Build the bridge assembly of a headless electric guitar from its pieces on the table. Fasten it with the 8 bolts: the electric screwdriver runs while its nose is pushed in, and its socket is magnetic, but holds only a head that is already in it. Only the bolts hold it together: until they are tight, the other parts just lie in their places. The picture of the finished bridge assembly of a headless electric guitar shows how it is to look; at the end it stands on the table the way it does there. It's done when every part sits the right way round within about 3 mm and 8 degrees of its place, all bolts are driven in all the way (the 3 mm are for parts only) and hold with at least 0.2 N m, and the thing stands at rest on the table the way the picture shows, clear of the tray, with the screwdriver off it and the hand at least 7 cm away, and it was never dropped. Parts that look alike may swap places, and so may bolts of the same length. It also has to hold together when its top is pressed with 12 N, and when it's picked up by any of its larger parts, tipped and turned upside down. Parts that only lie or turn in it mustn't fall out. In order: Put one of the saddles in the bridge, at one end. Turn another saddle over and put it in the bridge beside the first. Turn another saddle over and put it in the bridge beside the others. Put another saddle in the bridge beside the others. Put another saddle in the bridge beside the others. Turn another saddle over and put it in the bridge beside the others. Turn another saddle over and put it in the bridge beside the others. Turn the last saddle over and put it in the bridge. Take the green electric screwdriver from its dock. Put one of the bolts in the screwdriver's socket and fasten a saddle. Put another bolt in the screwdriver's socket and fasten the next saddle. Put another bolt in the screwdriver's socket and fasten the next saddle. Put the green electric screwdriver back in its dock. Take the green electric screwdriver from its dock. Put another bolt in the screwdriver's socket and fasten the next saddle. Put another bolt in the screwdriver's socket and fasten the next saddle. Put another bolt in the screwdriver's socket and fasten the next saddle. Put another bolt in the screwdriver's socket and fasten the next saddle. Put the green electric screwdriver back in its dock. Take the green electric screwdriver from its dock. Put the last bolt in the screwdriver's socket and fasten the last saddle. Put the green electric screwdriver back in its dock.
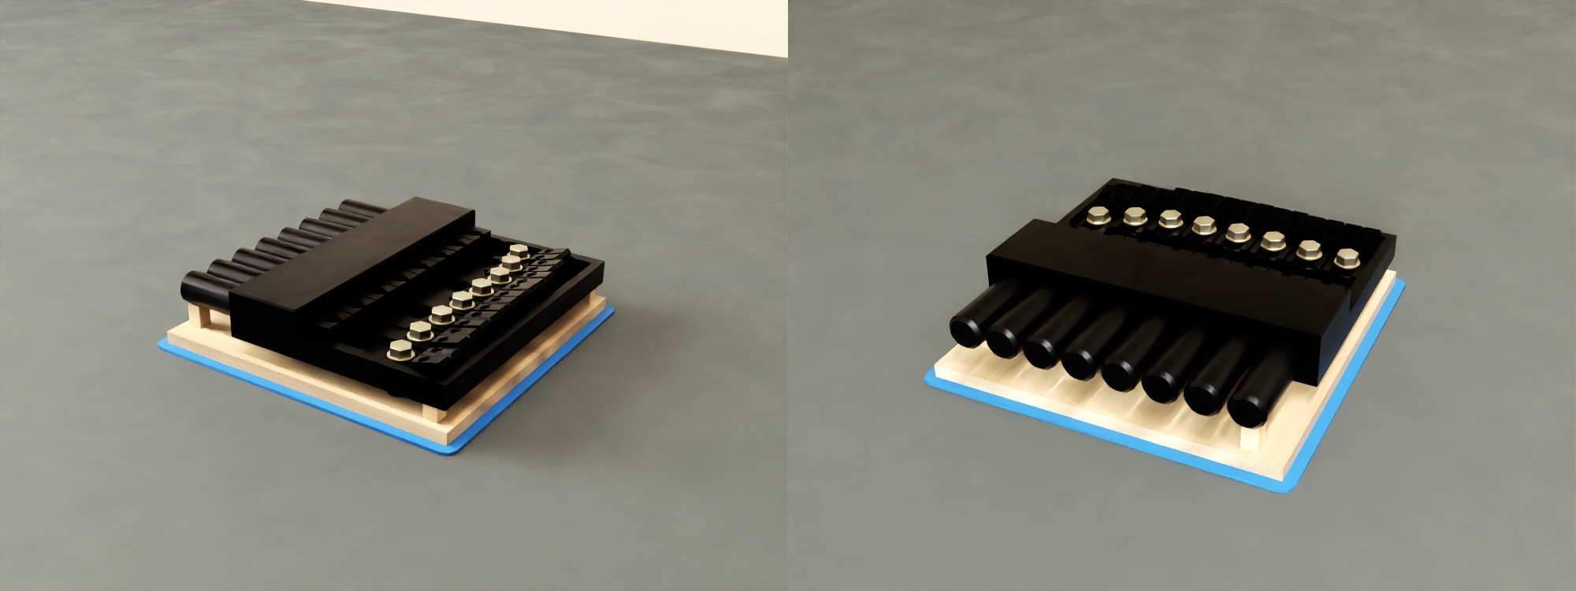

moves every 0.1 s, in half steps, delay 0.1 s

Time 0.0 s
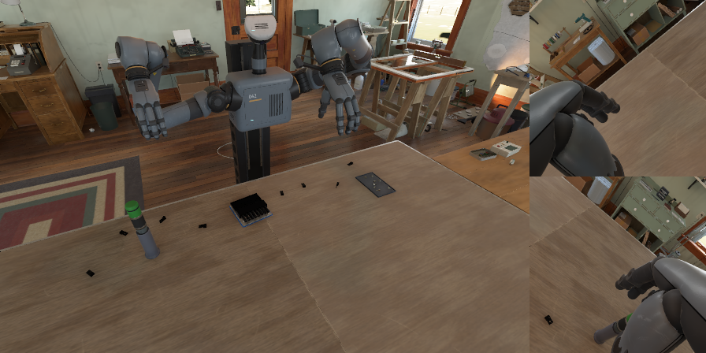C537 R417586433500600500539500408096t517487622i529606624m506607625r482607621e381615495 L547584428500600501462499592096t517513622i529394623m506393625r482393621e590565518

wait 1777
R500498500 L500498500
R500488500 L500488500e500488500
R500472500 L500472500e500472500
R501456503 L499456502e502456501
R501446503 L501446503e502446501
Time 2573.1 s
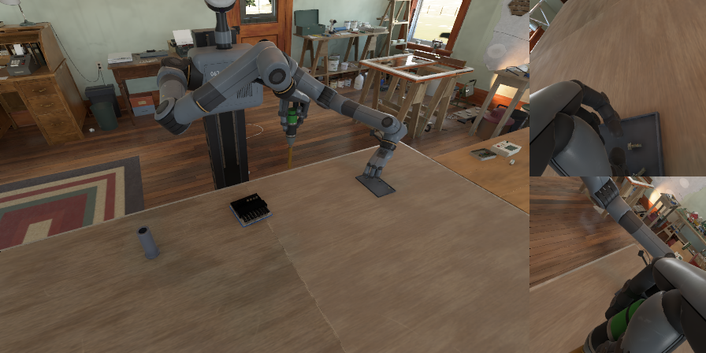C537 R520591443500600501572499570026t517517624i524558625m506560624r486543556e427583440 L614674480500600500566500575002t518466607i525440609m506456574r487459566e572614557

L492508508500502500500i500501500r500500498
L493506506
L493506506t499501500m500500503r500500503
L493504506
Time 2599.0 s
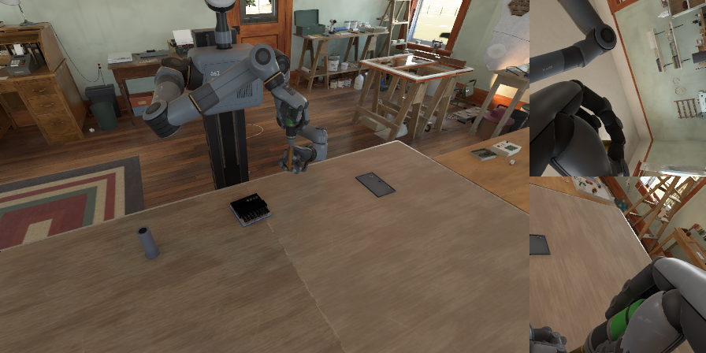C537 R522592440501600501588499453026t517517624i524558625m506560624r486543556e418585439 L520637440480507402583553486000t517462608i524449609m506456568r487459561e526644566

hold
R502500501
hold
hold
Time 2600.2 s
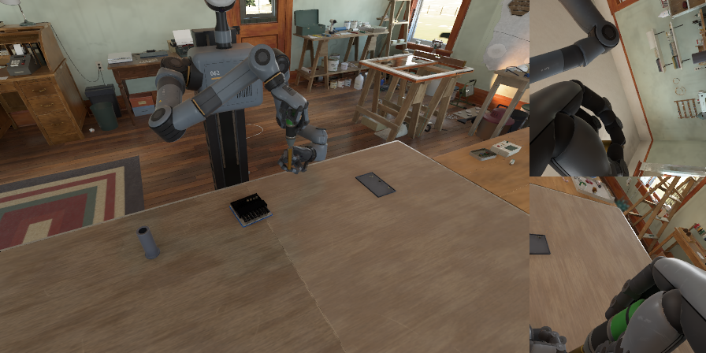C537 R522592440501600501588500453026t517517624i524558625m506561624r486543556e421590440 L520638440480506402583553486000t517462607i524449609m506456567r487458559e526644566

L500524500r500501502
L499516502i500502498m500500502
L499504502t500499500i500501500
Lr500500501
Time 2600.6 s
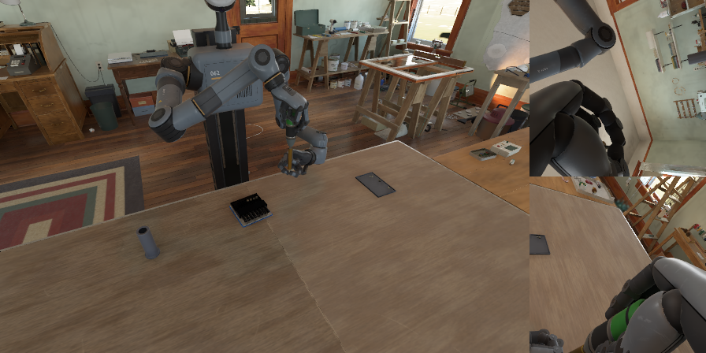C537 R522592440501600501588499453026t517517624i524558625m506561624r486543556e421590440 L520641440480506402583553486000t517461607i524450608m506456569r487459561e525644565

Lm500500501
Lt500498499r500500501
Li500501499
hold
Rt501529492
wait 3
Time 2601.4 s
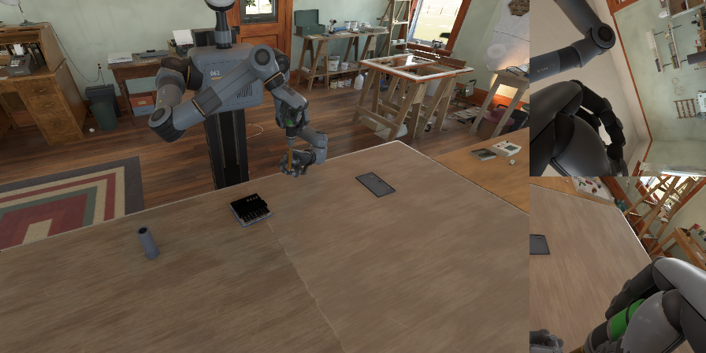C537 R522592440501600501588499453026t517517624i524558625m506561624r486543556e421590440 L520641440480507402583553486000t517460607i524450608m506456570r487459562e525644566

hold
hold
hold
hold
hold
hold
hold
hold
hold
hold
hold
hold
hold
hold
hold
hold
hold
hold
hold
hold
hold
hold
hold
hold
hold
hold
hold
hold
hold
hold
Rt502529493
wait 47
L501500503t501499500m500500501r500500501
L502500510t500502500i500496500m500500502r500500502
L504502519t501506501i501491501m500500504r500500503
L505502533t500508500i501490500r500500503
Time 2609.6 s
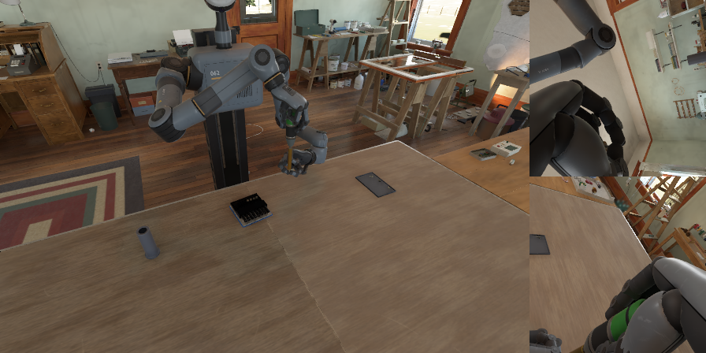C537 R522592440501600501588499453026t517517624i524558625m506561624r486543556e421590440 L520642441480507402583553486000t517461607i524448608m506456572r487459564e525644566

R495502502500498500500 L508500547
R479512502500492500500 L511498559i500496500m500500501
R462524503500484500500 L516498557503498499500
R446538504500478500500 L524504539508496497500
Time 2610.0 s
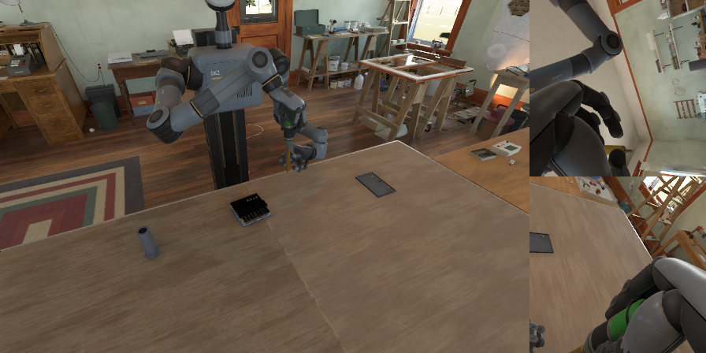C537 R520594440501600501590499457026t517517624i524558625m506561624r486543556e419591441 L522642452480507402584553487004t517468607i525439609m506456575r487459566e523643574

R435546504500474500500 L540510522517492497500e519490530
R435548504500472500500 L558518517526486496500
R437548505502472501500 L573520519530482496500
R437546503501472503500 L575522522532482497500
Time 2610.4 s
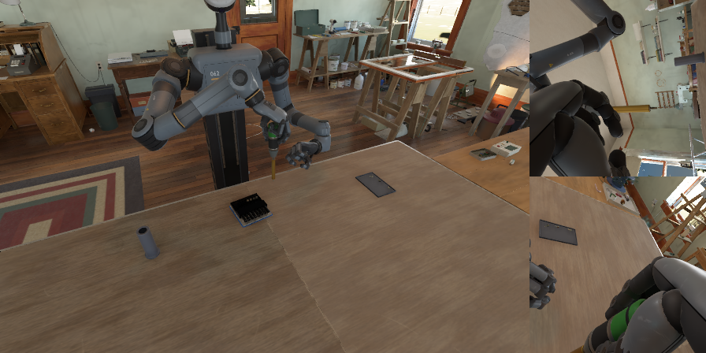C537 R506604441502600501597499475026t517517624i524558625m506561624r486543556e404600443 L533645457488522403586552501005t517469607i525439609m506456575r487459566e526640582

R436546502499472502500 L574522522533482499500
R434544501500474500500 L573524519533482499500e543474526
R434546501502474501500 L575524518533482499500
R434548501501472503500 L575522518532482501500
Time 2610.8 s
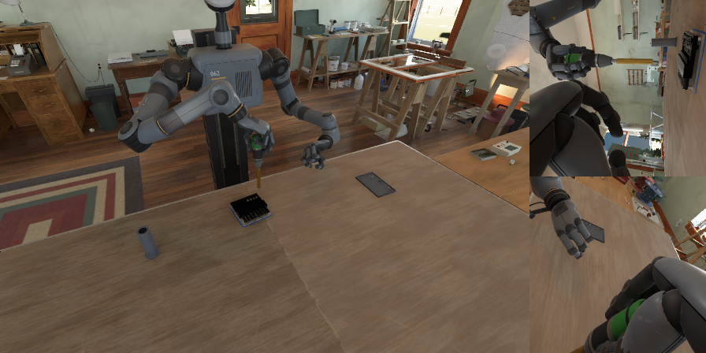C537 R492614442501600501600499495026t517517624i524558625m506561624r486543556e388605449 L549651462501545411584548525005t517469607i525439609m506456575r487459566e534635588

R439546504501474503500 L575522518532482501500
R448538503500480500500 L574520520534482502500
R464528502500486500500i500489496 L573518519533482504500
R482524501 L573520519532482506500
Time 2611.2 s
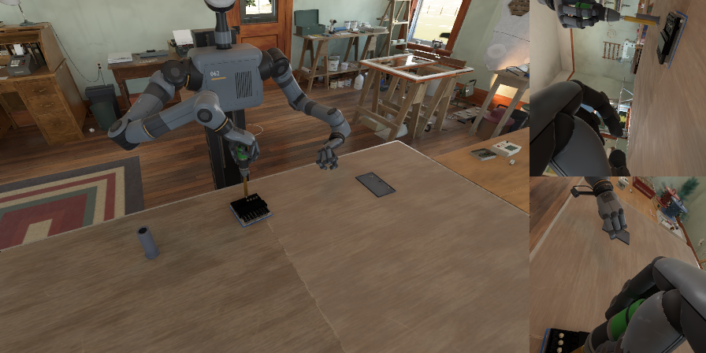C537 R480624442501600501599499512026t517517624i524558625m506561624r486543556e375607457 L565656467510566425579540546005t517469607i525439609m506456575r487459566e543629590

R496520500 L575522518532482506500
R501516498 L577522519532482506500
R501510498 L576522521532484507500
L575524522533482510500
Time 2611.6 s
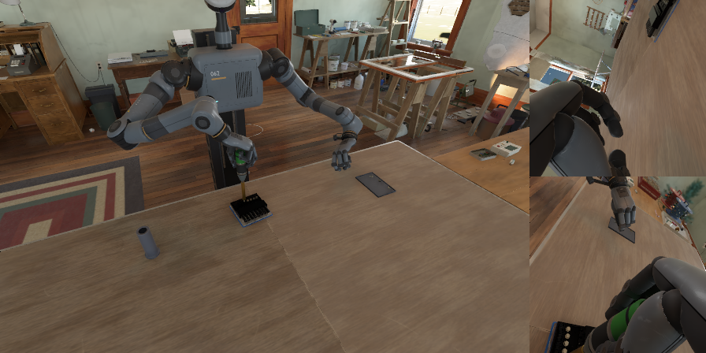C537 R479628442500600501599499514026t517517624i524558625m506561624r486543556e373608459 L581661471515582445570531564005t517469607i525439609m506456575r487459566e552624589

L574524520533482510500
L576524521533482510500
L576524521530482511500e543472467
L574524520529482513500
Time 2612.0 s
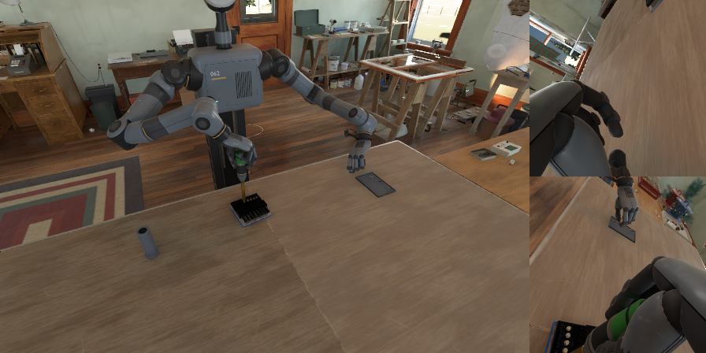C537 R479629442500600501599499514026t517517624i524558625m506561624r486543556e373608459 L597666477513594468559519579005t517469607i525439609m506456575r487459566e561619584

L575526518531484514500
R499498502500498500500 L578526517530484516500
L575522518527484514500
R500498500 L559518515521486512500
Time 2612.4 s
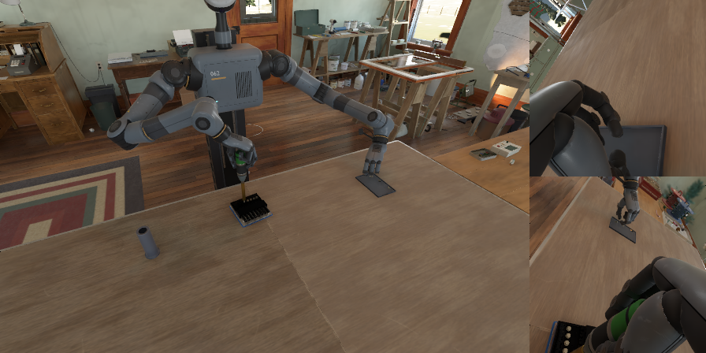C537 R479629442501600501599499514026t517517624i524558625m506561624r486543556e373608459 L613672481504599491547506588005t517469607i525439609m506456575r487459566e570614573

L539514511516490507500
L520506504
hold
hold
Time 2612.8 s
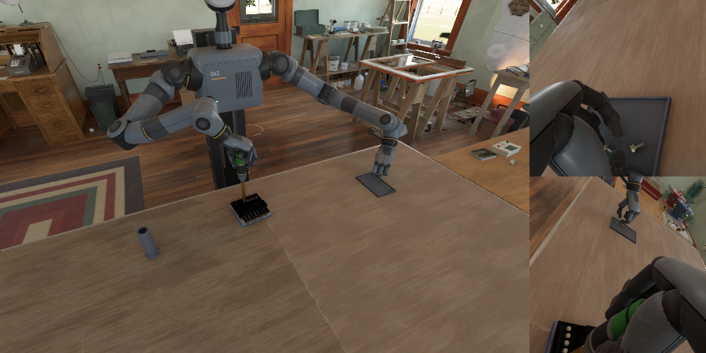C537 R479629442500600501599499514026t517517624i524558625m506561624r486543556e373608459 L620674483499600500542500591005t517469607i525439609m506456575r487459566e573612564

hold
hold
hold
hold
hold
hold
Rm500483491
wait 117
R501496503
hold
